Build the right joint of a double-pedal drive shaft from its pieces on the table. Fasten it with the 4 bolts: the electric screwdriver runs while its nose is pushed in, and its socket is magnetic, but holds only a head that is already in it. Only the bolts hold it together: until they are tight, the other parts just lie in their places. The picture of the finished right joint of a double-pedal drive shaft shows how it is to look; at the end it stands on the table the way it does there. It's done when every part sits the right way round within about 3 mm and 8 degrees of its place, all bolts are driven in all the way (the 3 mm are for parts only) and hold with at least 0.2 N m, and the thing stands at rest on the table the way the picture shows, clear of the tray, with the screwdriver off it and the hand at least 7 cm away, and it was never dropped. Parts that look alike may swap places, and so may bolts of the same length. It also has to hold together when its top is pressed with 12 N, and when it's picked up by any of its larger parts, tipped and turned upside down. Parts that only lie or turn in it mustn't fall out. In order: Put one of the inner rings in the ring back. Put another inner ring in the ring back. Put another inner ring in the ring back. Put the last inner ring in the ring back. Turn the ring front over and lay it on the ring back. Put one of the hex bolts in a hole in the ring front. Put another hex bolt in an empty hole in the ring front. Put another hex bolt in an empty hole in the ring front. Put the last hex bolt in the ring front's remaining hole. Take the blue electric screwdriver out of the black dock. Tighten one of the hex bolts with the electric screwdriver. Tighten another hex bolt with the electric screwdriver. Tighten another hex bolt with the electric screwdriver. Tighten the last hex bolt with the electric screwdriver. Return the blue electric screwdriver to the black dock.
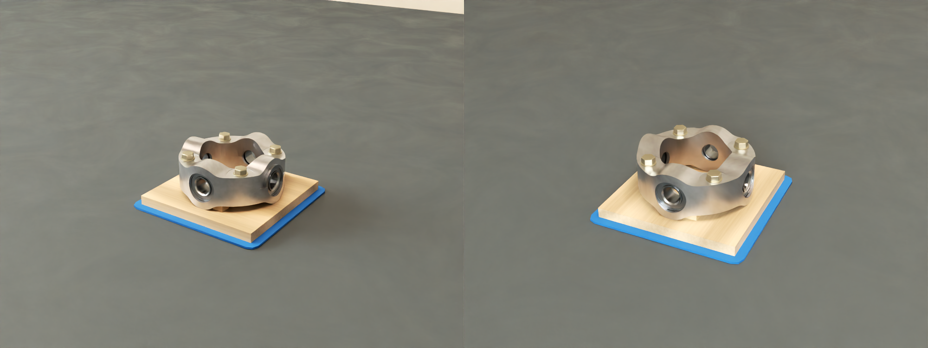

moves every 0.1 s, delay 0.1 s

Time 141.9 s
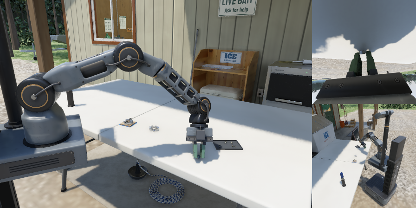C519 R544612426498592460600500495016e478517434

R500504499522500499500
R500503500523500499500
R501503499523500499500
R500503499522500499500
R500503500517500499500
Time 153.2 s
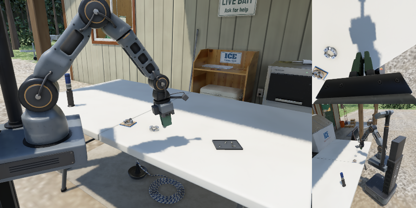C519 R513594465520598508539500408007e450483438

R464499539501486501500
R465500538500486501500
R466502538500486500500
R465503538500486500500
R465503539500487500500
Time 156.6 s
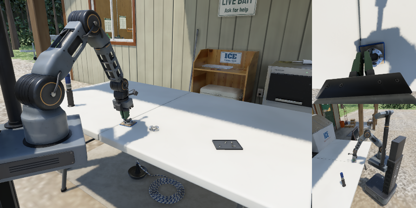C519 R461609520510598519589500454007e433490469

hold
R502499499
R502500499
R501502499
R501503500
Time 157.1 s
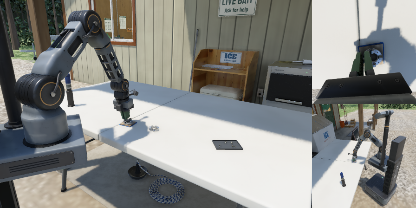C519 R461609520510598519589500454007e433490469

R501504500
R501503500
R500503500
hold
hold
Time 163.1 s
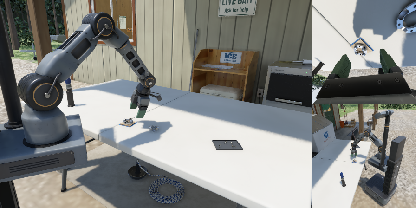C519 R479599510464592517537530412080e451495460

R524499486496524524500
R525500486496524524500
R525501486496524523500
R524502486496524523500
R524503486496523523500
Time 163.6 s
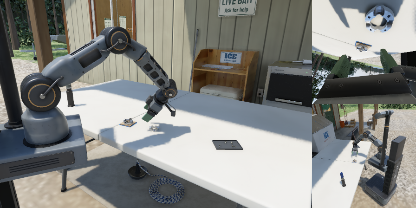C519 R490599504441575530488529405080e463505456

R525505486496523523500
R525509486496524523500
R524512486496524522500
R519514489496519518500
R512514493498513512500
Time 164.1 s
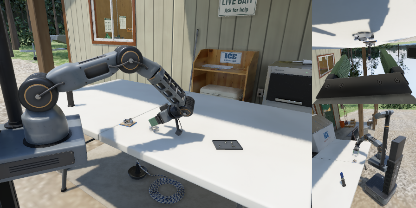C519 R503603496432552553442507419080e475521447

R505511497499507507500
R502506498
hold
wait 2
R500500500
hold
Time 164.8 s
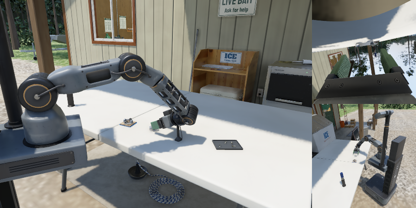C519 R505606495433547558435500424080e478528445

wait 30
R500500500500500500488
R499501501
R497502502
R493503504500499500500
R491504505
R489507505500498500500
R490508504500497500500
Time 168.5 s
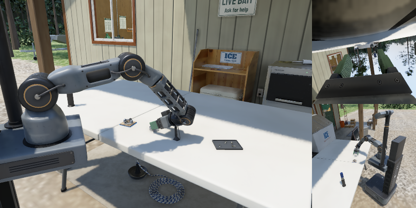C519 R502608497432547557436500423068e477528447

R490509505
R492507505
R495505503
R498503501
hold
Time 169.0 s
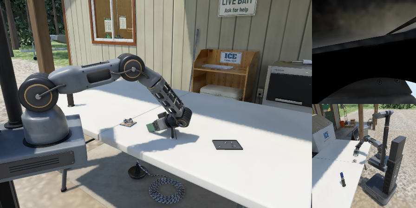C519 R498612499431546555438500422068e477529448

hold
R500500500500500500460
R500500500500500500460
R500500500500500500460
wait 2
R500499500500500500460
R500500500500500500490
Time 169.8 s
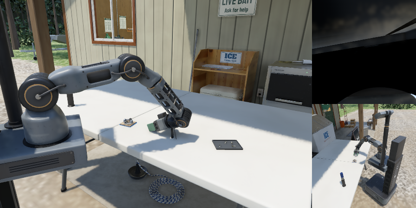C519 R498612499431546555438500422053e477529448

R500500500500500500490
R500500500500500500490
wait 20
R500498500
R501497500499500498500
R500496500495500493500
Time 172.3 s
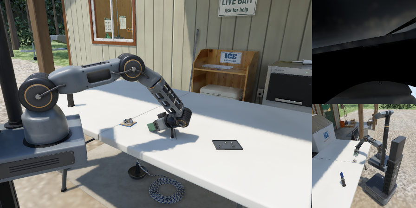C519 R498611499431547555438500422052e477529448

R499497501490500488500
R499497502487500484500
R499498502486500482500
R499498501485500481500
R498499500485500481500
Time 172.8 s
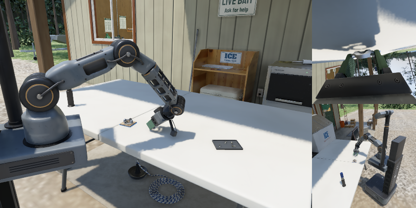C519 R498610499449575541438501422052e470513452

R499499500485500482500
R499498501485500482500
R499498501485500482500
R499498501485500481500
R500499500485500481500
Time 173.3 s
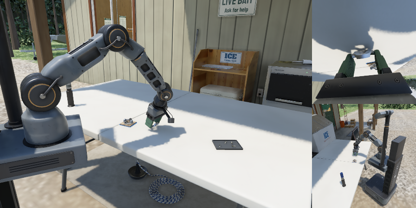C519 R497610500474594521438500422052e462503456

R500500500485500482500
R500501500485500482500
R500501500485500482500
R500501500485500482500
R500501500485500481500
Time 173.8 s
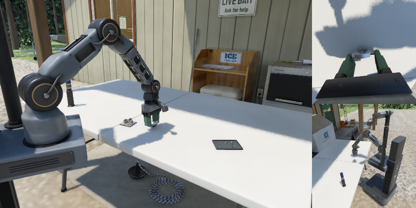C519 R497610499510599492438500421052e451498463

R500502500486500482500
R500502499486500483500
R501502499489500487500
R501501500493500491500
R501500499497501495500
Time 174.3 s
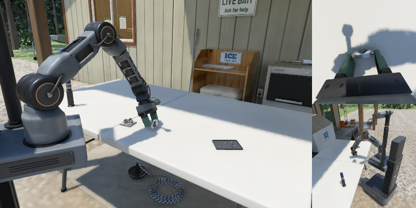C519 R498611500534590473439500421052e447500470

R500501499
R500502500
R501502501
R501502500
hold
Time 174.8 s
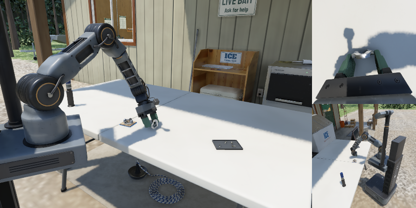C519 R498611500537588471438500422052e446502471

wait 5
R500500500500500500515
R500500500500500500504
R500500500501500501500
R500499500502499503500
R500499500505500507500
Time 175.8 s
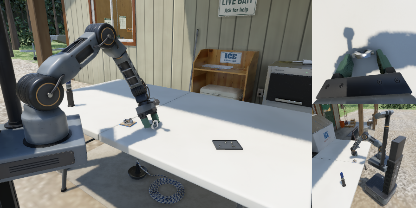C519 R498612499536589472438500422066e446502471

R499498500510500512500
R499498500513500517500
R500497500515500519500
R501497500516500520500
R501496500517500520500
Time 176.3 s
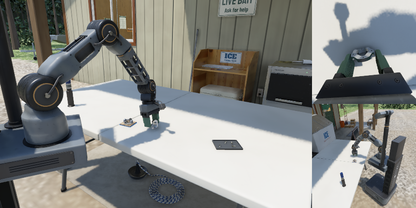C519 R498611500507600494438500422056e452499463

R500496499517500521500
R500497499517500522500
R501498500517500522500
R501498500518500522500
R500497500518500521500
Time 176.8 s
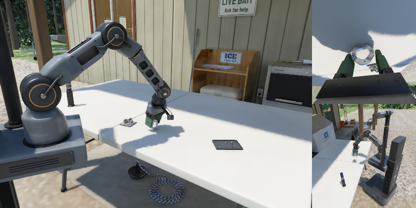C519 R498609500470592524438500422056e462503455

R500497499518500521500
R501497499518500522500
R501498499517500522500
R501498499517499522500
R500498499517499521500
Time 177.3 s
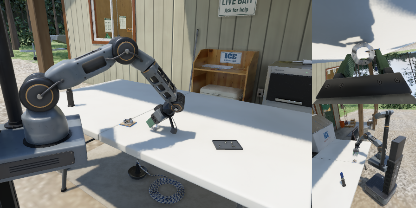C519 R498607499442567547438500422056e471514451

R501499498516500520500
R501499498515500519500
R501499498512500516500
R501500498508500511500
R500501499504500506500
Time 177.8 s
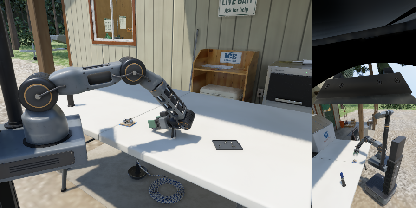C519 R499606498425530560438501422056e478533447

R499501500
hold
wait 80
R500500500500500500460
R500500500500500500460
R500500500500500500460
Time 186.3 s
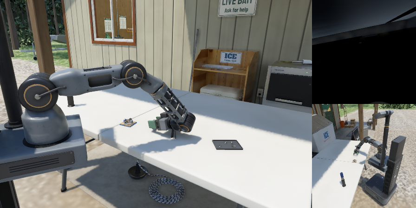C519 R499607498425527560438500422056e479535447

hold
R500500500500500500490
R500500500500500500490
R500500500500500500490
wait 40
R500498500
R500496500
R498490500499501499500
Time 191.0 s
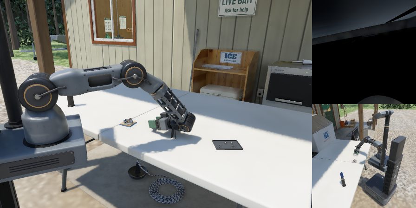C519 R499606498425527560438500422052e479535447

R496484501496502498500
R490482505489504494500
R483484510481507489500
R478488513476510485500
R476492513473511484500
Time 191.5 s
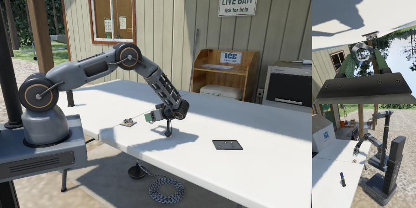C519 R493599501434547559431493428052e474518448

R477496514473511484500
R477497515473511484500
R476499514473511484500
R476502514473511484500
R476503514474511484500
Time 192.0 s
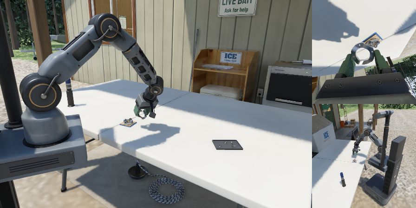C519 R480598509467589532414485452052e451492456

R478504514476510485500
R479506513476510486500
R480508512476510486500
R479512512475511486500
R479516512475511485500
